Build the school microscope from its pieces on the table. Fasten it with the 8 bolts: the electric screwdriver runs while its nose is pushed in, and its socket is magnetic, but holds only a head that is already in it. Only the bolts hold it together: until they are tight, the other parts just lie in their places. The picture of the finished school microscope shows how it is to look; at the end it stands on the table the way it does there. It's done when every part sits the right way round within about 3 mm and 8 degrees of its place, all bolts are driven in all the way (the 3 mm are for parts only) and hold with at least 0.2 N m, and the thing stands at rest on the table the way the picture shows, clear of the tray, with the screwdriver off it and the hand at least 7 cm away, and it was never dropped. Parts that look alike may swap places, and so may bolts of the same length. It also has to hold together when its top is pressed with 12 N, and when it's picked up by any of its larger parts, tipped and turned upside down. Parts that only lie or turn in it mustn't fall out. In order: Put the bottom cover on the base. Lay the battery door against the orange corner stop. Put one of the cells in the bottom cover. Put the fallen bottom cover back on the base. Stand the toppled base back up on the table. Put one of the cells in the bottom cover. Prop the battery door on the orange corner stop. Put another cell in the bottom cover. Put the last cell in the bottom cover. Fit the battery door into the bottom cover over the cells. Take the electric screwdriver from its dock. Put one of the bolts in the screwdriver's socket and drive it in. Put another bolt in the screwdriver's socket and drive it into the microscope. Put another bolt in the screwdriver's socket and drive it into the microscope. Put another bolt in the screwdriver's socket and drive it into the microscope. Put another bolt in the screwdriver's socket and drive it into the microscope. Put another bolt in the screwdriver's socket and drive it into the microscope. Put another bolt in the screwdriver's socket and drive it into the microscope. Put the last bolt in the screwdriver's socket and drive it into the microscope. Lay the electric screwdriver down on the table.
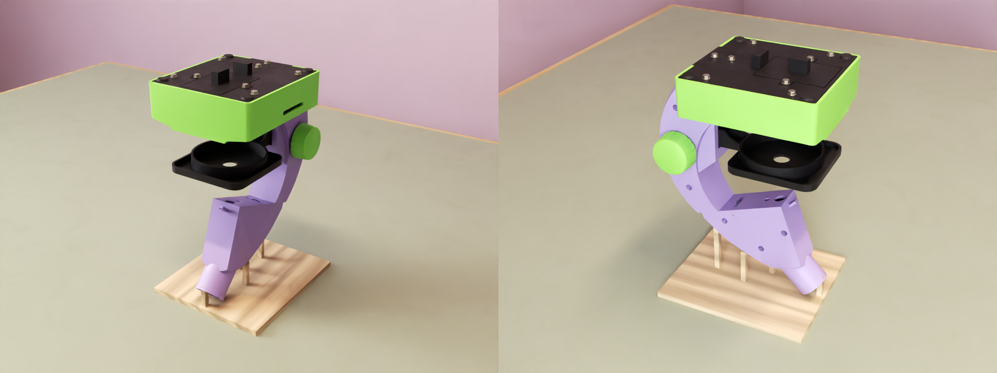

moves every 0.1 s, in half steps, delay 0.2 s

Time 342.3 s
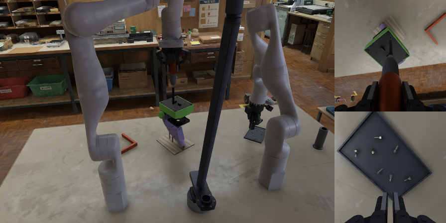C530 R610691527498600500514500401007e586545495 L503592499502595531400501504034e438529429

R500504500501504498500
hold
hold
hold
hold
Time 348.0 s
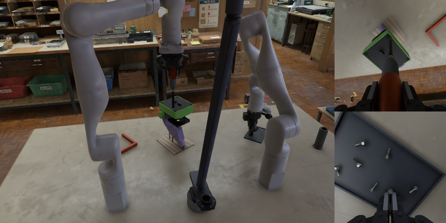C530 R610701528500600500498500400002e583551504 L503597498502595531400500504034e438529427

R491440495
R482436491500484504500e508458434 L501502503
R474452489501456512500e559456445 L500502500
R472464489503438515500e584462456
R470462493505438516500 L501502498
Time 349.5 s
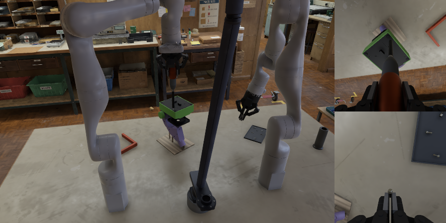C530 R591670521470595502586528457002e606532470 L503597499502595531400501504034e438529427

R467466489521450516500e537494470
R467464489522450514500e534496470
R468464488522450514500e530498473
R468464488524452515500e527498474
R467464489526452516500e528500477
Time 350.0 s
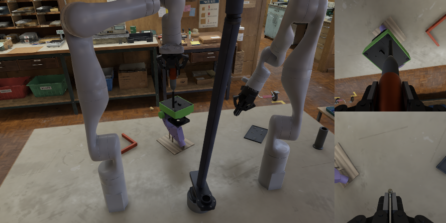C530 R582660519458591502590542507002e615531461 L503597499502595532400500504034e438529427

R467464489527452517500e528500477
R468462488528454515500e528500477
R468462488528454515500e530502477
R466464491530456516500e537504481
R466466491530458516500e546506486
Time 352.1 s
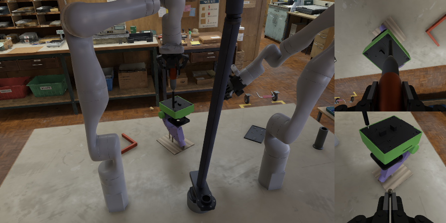C530 R554639513425566503504500600002e644537457 L503597499502595532400500504034e438529427

L499474502
L499472502
L499484502
L499494502
L502498501498500499500
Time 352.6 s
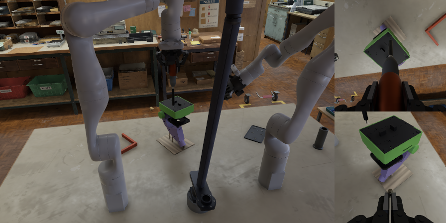C530 R554639513425567503504500600002e644537457 L503592499502595531400501504034e438529428

hold
hold
hold
hold
hold
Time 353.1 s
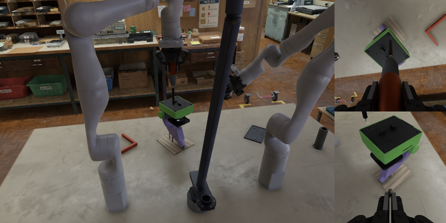C530 R554639513425567503504500600002e644537457 L503592499502595530400501504034e438529429

hold
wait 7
L498504499
L497514501
L497520501
L499518502
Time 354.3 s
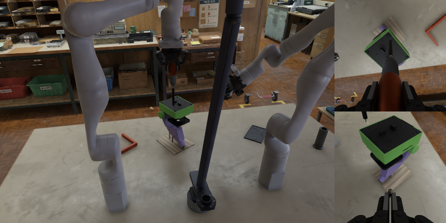C530 R554639513425567503504500600002e644537457 L503594499502595530400501504034e438529428

L500512500
L499504502
hold
L498500499
hold
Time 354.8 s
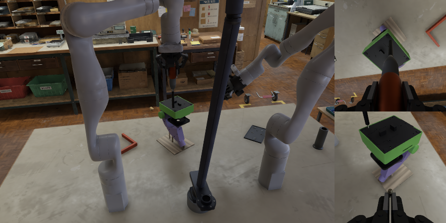C530 R554639513425567503504500600002e644537457 L502597499502595530400501504034e438529428

L500500496
L502500496
L504500497
L504500502
L500502504
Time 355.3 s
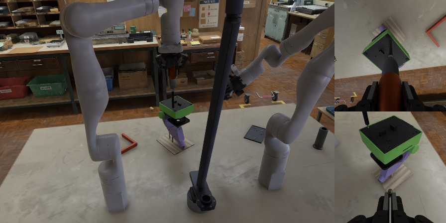C530 R554639513425567503504500600002e644537457 L503597499502595531400501504034e438529427

L498502504500500500500
L496502500
L496502498
L498506499
L503506499
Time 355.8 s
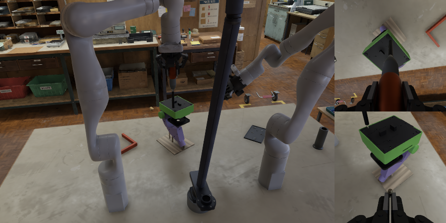C530 R554639513425567503504500600002e644537457 L502597499502595531400501504034e438529427

hold
hold
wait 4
L501502503
L501498503
hold
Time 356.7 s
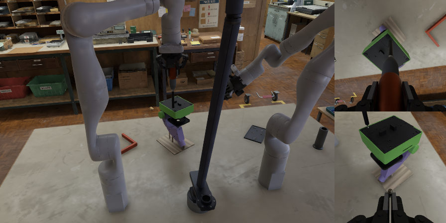C530 R554639513425567503504500600002e644537457 L503597499502595531400501504034e438529428

L499502502
hold
L497502501
L498502499
L501502498
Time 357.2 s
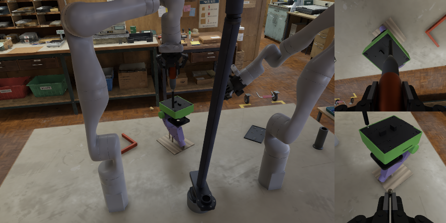C530 R554639513425567503504500600002e644537457 L503597499502595530400501504034e438529428

L503502499
L504502502
L502504505
L500504504
L496502503
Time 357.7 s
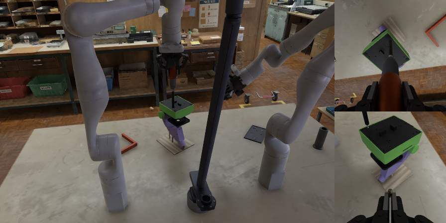C530 R554639513425567503504500600002e644537457 L503597499502595530400500504034e438529429

L497502501
L500504500
L502508501
hold
hold
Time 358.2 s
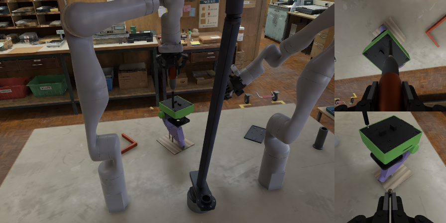C530 R554639513425567503504500600002e644537457 L503597499502595530400501504034e438529428

hold
hold
hold
hold
L500496500
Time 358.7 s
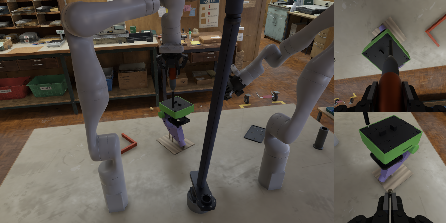C530 R554639513425567503504500600002e644537457 L503597499502595531400501504034e438529428

L498484499
L500478500
L504470497
L502480496
L501490498
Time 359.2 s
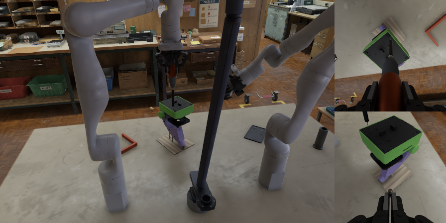C530 R554639513425567503504500600002e644537457 L503593499502595530400501504034e438529429

hold
hold
hold
hold
hold
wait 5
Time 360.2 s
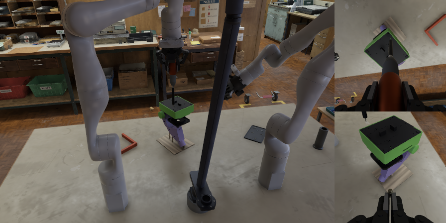C530 R554639513425567503504500600002e644537457 L503592499502595531400501504034e438529429

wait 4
L500506500
L499516502
L498522504
L500520500
L501512498
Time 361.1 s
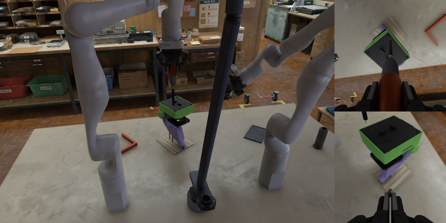C530 R554639513425567503504500600002e644537457 L503595499502595531400501504034e438529429

L500502500
hold
L497502501
L498502499
L501502498
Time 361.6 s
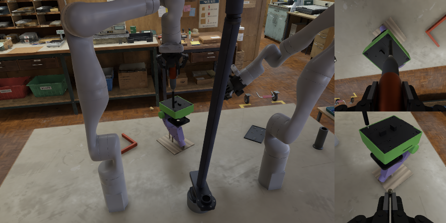C530 R554639513425567503504500600002e644537457 L503597499502595530400501504034e438529428

hold
L504502502
hold
L500502504
L496502503
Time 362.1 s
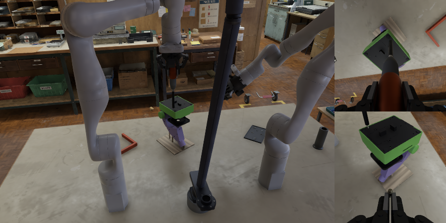C530 R554639513425567503504500600002e644537457 L503597499502595530400500504034e438529429

L496504500
L498504499502500501500
L500506500
hold
L499506502
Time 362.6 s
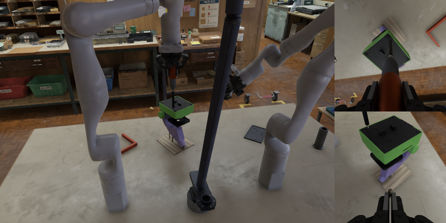C530 R554639513425567503504500600002e644537457 L503597499502595531400501504034e438529428

hold
hold
hold
hold
L500500500
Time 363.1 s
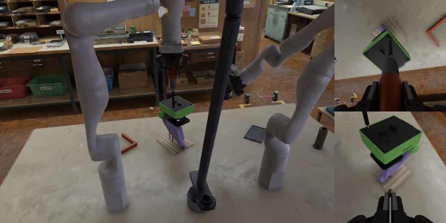C530 R554639513425567503504500600002e644537457 L503597499502595530400501504034e438529428

L500496500
L500492500
hold
L501498503
L499500502
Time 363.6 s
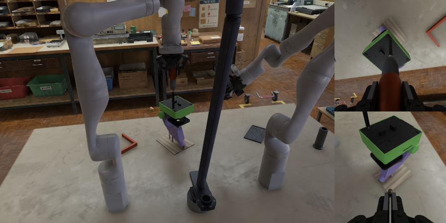C530 R554639513425567503504500600002e644537457 L503597499502595530400501504034e438529428

L498498499502500501500
hold
L499498497
L500498500
L502498501
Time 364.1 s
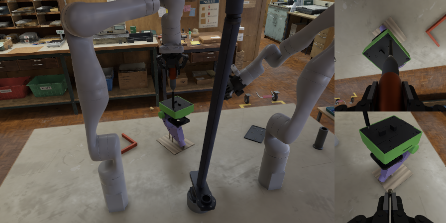C530 R554639513425567503504500600002e644537457 L503597499502595531400501504034e438529428

L501500503
L498500504
L495498502
L494498499
L499500497
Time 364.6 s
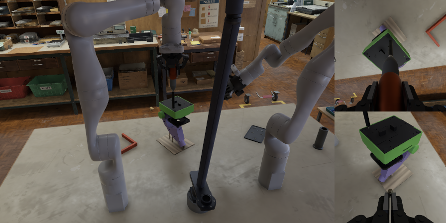C530 R554639513425567503504500600002e644537457 L503597500502595530400501504034e438529428

L501502498
hold
L500500500
hold
hold
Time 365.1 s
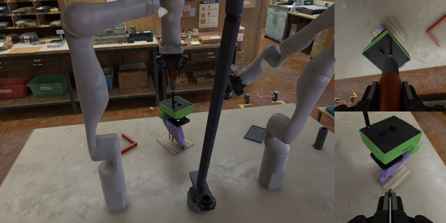C530 R554639513425567503504500600002e644537457 L503598499502595531400501504034e438529428

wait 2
L500500500
L498504499
L498508499
L497512501
L499514502
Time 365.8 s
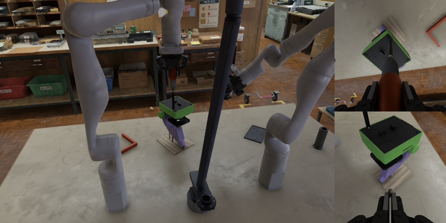C530 R554639513425567503504500600002e644537457 L503598499502595531400501504034e438529427

L497516501499500502500
L498516499
hold
L498516499
hold
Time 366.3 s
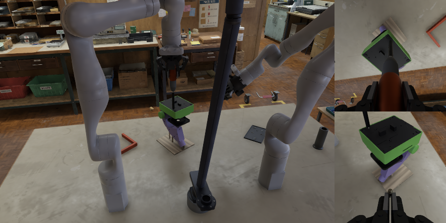C530 R554639513425567503504500600002e644537457 L503599499502595531400501504034e438529428

hold
hold
L497516501
hold
L497518501
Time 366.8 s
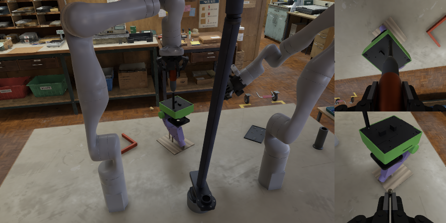C530 R554639513425567503504500600002e644537457 L503599499502595531400501504034e438529427

hold
L498518499
hold
hold
L497520501
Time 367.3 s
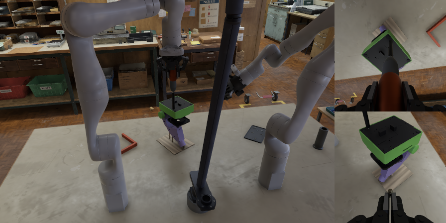C530 R554639513425567503504500600002e644537457 L503599499502595531400501504034e438529428

hold
L497520501497500501500
hold
L498522499
hold
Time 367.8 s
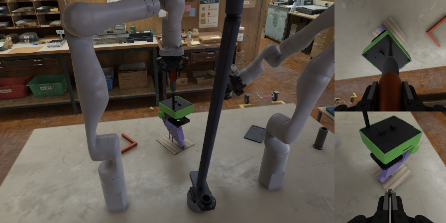C530 R554639513425567503504500600002e644537457 L503600499502595531400501504034e438529428

hold
hold
L497522501
hold
L497524501
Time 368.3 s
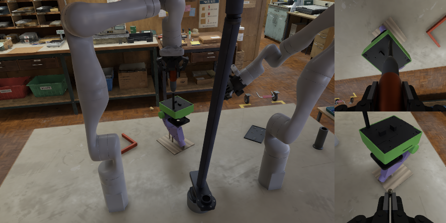C530 R554639513425567503504500600002e644537457 L503600499502595531400500504034e438529428

hold
hold
hold
hold
hold
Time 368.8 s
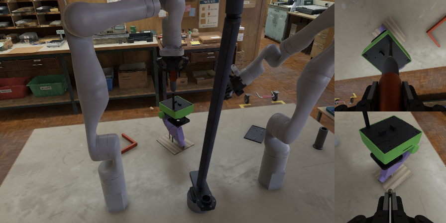C530 R554639513425567503504500600002e644537457 L503600499502595531400500504034e438529428

hold
hold
hold
hold
hold
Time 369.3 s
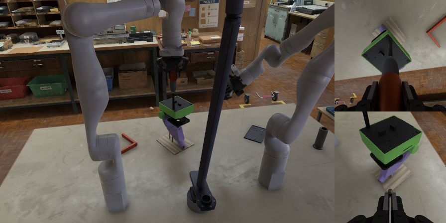C530 R554639513425567503504500600002e644537457 L503600499502595531400500504034e438529428

hold
hold
hold
hold
hold
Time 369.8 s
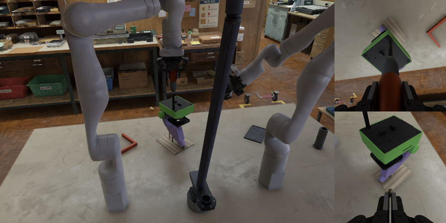C530 R554639513425567503504500600002e644537457 L503600499502595531400500504034e438529428

L498522499
L498518499
hold
hold
hold
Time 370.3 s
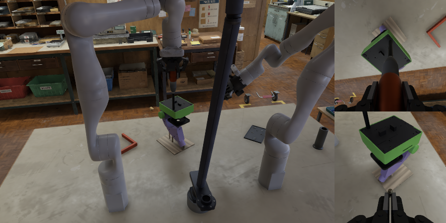C530 R554639513425567503504500600002e644537457 L503600499502595531400501504034e438529428

hold
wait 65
L496512498497498501500
L496506498497496501500
L496500498499494502500
L498496499499494502500
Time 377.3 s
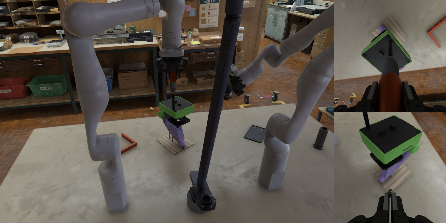C530 R554639513425567503504500600002e644537457 L503600499502595531400501503034e438529428

L498494499
L498492499
L499482497
L502472501500500500500
L514466512500500491500
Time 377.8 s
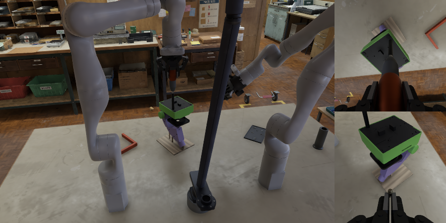C530 R554639513425567503504500600002e644537457 L502598499500595531400500500034e438529429

L534460525500502479500e492502514
L555468541500502466500
L571486554499504454500
L574504553499504450500
L566514542500504453500
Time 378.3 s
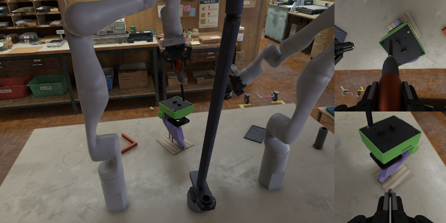C530 R554639513425567503504500600002e644537457 L514591507523593530403523502034e436529433

L550518524502504462500
L528516511500502475500
L512510502500500487500
L503504499
L501500498
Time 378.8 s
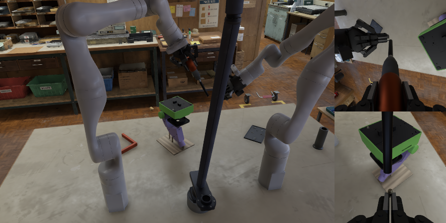C530 R554639513425567503504500600002e644537457 L525595513549583529413550504034e434529432

hold
hold
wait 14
L502500501
L506504501
L511510501
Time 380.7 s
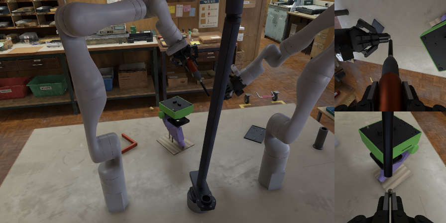C530 R554639513425567503504500600002e644537457 L525595513549582529413550504034e434529431

L515514501
L515514501
L511512501
L504506500
L502502501
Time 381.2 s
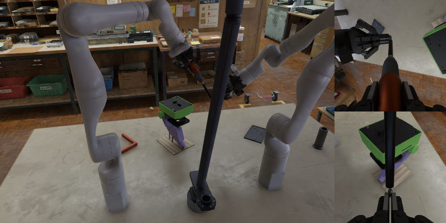C530 R554639513425567503504500600002e644537457 L528599514549583529413550504034e434530435

hold
hold
L498500499
L499500497
R500498500
